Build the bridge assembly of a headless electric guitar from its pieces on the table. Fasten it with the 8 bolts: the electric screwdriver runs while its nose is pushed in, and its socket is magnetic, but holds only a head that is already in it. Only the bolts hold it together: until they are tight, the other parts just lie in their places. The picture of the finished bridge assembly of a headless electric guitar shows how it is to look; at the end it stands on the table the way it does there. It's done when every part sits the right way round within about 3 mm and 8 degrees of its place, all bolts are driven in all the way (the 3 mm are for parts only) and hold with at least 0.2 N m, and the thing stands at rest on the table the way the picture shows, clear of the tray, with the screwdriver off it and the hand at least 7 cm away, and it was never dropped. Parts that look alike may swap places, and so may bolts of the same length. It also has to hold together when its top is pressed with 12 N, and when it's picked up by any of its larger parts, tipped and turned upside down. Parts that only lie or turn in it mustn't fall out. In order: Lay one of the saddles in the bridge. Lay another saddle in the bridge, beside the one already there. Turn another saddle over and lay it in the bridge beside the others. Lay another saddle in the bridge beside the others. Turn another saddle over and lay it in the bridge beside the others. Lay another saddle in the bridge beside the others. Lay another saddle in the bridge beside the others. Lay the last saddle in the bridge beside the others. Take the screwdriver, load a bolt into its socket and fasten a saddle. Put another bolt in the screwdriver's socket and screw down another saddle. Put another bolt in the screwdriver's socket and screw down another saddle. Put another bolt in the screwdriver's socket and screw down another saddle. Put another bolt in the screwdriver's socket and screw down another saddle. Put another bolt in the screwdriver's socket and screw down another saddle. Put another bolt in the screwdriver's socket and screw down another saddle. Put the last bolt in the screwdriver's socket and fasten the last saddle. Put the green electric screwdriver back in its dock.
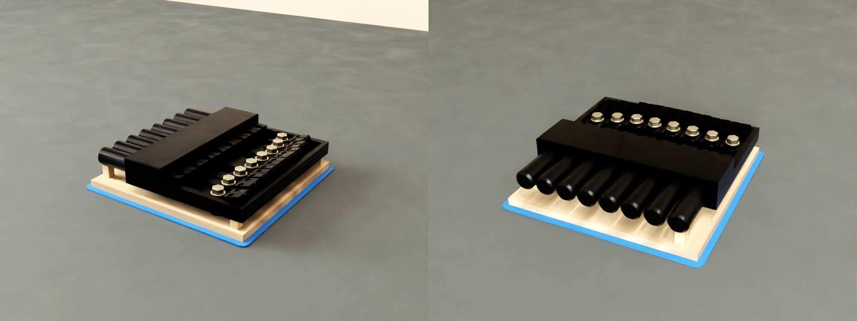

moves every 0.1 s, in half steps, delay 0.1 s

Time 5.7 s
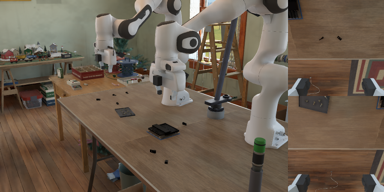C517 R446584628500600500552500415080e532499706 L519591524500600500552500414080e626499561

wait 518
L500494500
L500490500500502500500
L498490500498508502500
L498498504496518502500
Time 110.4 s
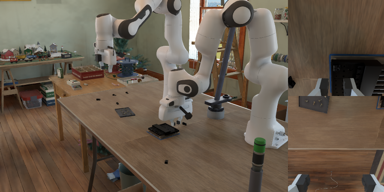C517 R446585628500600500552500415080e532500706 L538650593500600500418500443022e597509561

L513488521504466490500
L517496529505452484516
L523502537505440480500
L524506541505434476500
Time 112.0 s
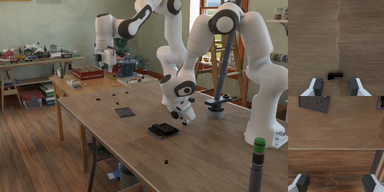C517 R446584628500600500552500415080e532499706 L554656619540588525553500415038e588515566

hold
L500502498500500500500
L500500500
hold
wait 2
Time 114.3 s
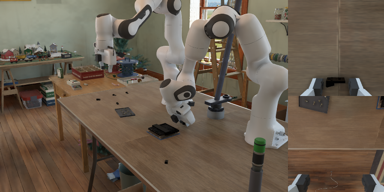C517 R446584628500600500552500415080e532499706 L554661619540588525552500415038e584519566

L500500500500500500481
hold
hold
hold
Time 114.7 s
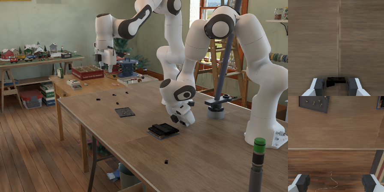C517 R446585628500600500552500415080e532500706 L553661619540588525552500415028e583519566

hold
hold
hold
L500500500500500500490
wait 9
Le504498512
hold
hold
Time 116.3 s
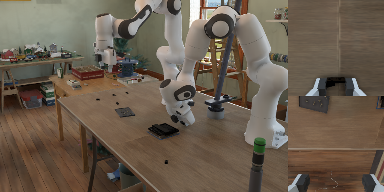C517 R446585628500600500552500415080e532500706 L553661620540588525552501415027e584519567

L500500500
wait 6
L498494500
L492486502498500504500
L478476505492500512500
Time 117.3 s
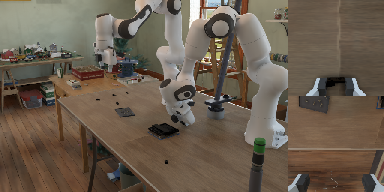C517 R446585628500600500552500415080e532499706 L553661619540588525552500415027e584518567

L464470511487502519500
L441468518481502531500
L423472527474500541500
L411480534470500549500
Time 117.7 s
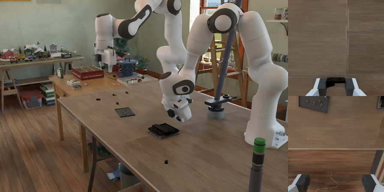C517 R446585628500600500552500415080e532500706 L546655621527595517552500415027e589514573

L404490538468500553500
L402504540468502555500
L406516538468502555500
L417524531470502551500
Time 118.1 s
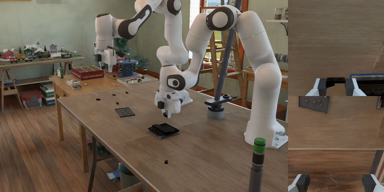C517 R446584628500600500552500415080e532500706 L526653629493600495552499415027e592517588

L431528525476502543500
L451528518483502529500
L469526513489502520500e513544567
L484520503
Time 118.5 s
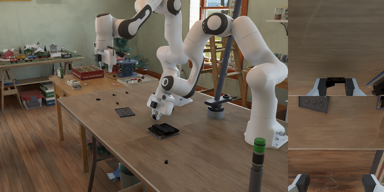C517 R446584628500600500552500415080e532500706 L512658635465591478552500415027e593527608

L494514498e509518528
hold
hold
L500502500
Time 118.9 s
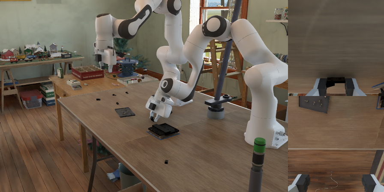C517 R446585628500600500552500415080e532500706 L509661635461589477551500414027e595531614

L500502502500500500515
L500500500500500500511
hold
hold
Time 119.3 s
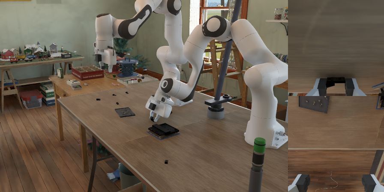C517 R446585628500600500552500415080e532500706 L509661635461589477552500414032e595531614

hold
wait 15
L500494500
L500490500502500496500
L498488502506500488500
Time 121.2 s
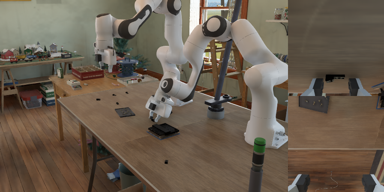C517 R446585628500600500552500415080e532500706 L509661635461589477552500414038e595531614

L496488500511500480500
L494488502517500471500
L494490504524498463484
L492492504526498461500
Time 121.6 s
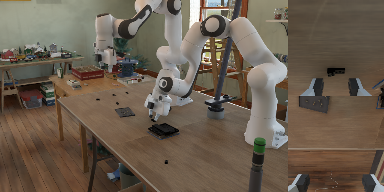C517 R446584628500600500552500415080e532499706 L509659636473595483551499414038e589528604

L494494506523500467500
L498498506517500475500
L500500504511500484500
hold
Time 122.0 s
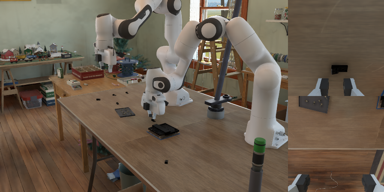C517 R446585628500600500552500415080e532499706 L508657636496600498552500414022e581528591

hold
hold
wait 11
L500500500500500498500
L502504502500502498500
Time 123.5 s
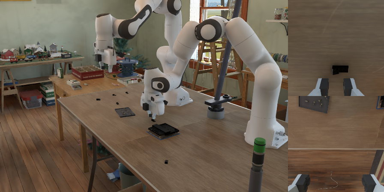C517 R446585628500600500552500415080e532500706 L508657637499600500552500414022e580528590

L502508502
L502514502500502500500
L500516500500502500500
L500514500
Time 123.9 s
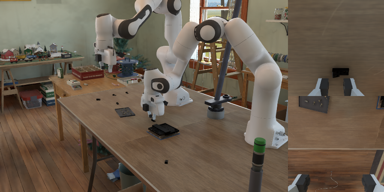C517 R446584628500600500552500415080e532500706 L508659637500600500551500414022e579529590

L500510502
hold
L502504500
hold
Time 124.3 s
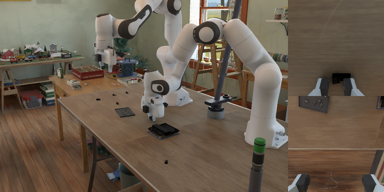C517 R446585628500600500552500415080e532499706 L508661637500600500550500413022e578531591

L500502500500500500485
hold
L500500500
hold
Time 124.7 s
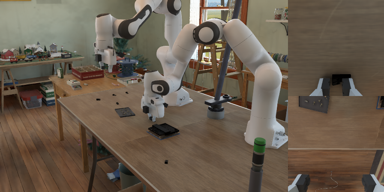C517 R446585628500600500552500415080e532500706 L508662637500600500550500413012e578531591

hold
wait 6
Le506498512
hold
hold
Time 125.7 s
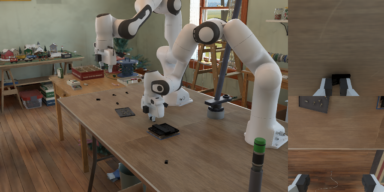C517 R446585628500600500552500415080e532500706 L508662637500600500550500414011e578531591

hold
L500500500
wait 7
L500494500
L500488498500502500500
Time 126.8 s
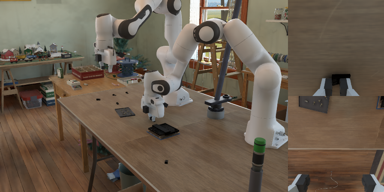C517 R446585628500600500552500415080e532499706 L508662637500600500550500413011e579531592

L504474490500510500500
L511464478500520500500
L517454465500536500500
L528454449500550500500
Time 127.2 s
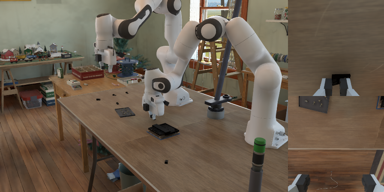C517 R446585628500600500552500415080e532500706 L509657635500600500543500410011e581527590

L539460438500562498500
L547468430500572498500
L553478424500578498500
L553482424500578498500
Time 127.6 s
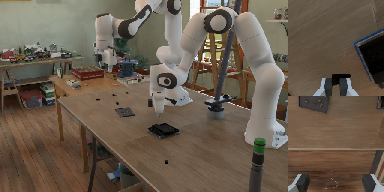C517 R446585628500600500552500415080e532499706 L517648623499600500500500400011e588517580

L553494424498578498500
L551502424498578498500
L549514430498572498500
L544520440500564498500
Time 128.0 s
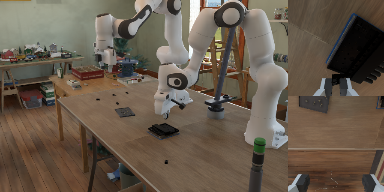C517 R446585628500600500552500415080e532499706 L528646607499600500445499417011e595510571

L534526453500548498500
L521526465500532498500
L513524479500518498500
L506518492
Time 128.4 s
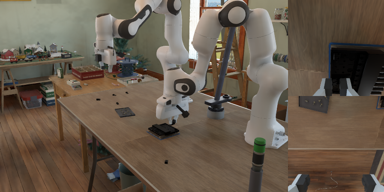C517 R446585628500600500552500415080e532499706 L535651596500600500418500443011e596510566

L504510498
hold
L500500500
hold
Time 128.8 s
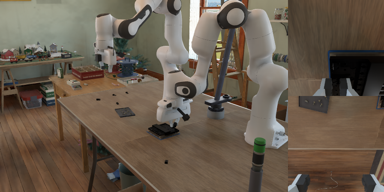C517 R446584628500600500552500415080e532499706 L536654595500600500416500445011e594511565

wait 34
L500502498
L500504496500500502500
L500506496
L500508498
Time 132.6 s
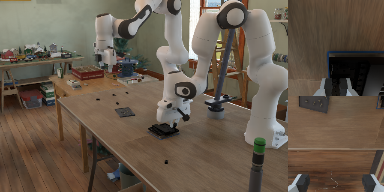C517 R446584628500600500552500415080e532500706 L536654595500600500416500445011e594511565

L500508500500502500500
L500508500500504500500
L500506500
L500506500
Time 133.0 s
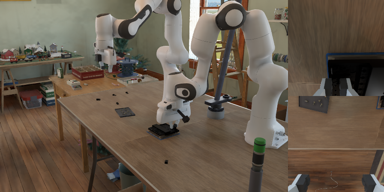C517 R446585628500600500552500415080e532500706 L536656595500600500415500447011e592512566

L500504500
L500504500
L500502500
hold
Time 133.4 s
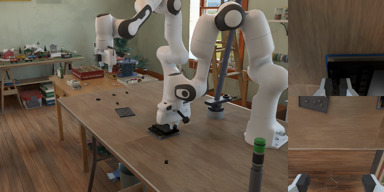C517 R446585628500600500552500415080e532500706 L536657595500600500415500447011e591513566

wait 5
L500500500500500500514
L500500500500500500508
hold
hold
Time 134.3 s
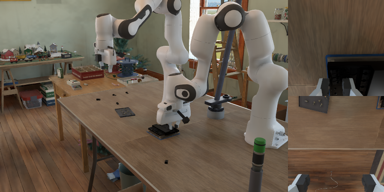C517 R446585628500600500552500415080e532500706 L536657595500600500415500447019e591513566

L500500500500500500503
L500492500
L500482500
L500476500
L500478498
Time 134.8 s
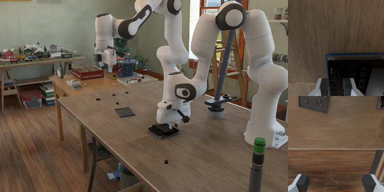C517 R446585628500600500552500415080e532500706 L536655595499600500415499447022e593512565

L500486498
hold
hold
hold
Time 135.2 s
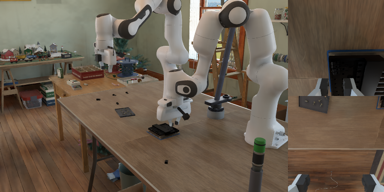C517 R446585628500600500552500415080e532500706 L536652594500600500415500447022e596510565

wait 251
L498496500
L498492500
L496486492498498498500
L497484480498494494500
L493484464498488488500
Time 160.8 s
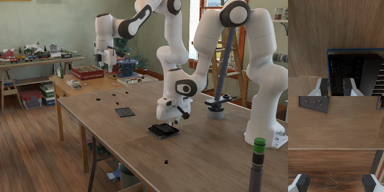C517 R446585628500600500552500415080e532500706 L536651594500600499416500446022e597509565

L490488444497482482500
L487494425493476476516
L482500411489472472500
L480504401487470467500
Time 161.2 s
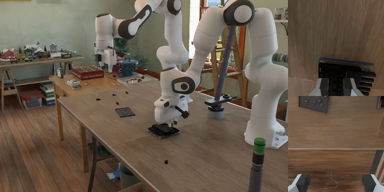C517 R446584628500600500552500415080e532499706 L533648583512599497423508436022e598508561

L482504397485470467500
L484504397483470469500
L484504397481470469500
L484506395479470469500
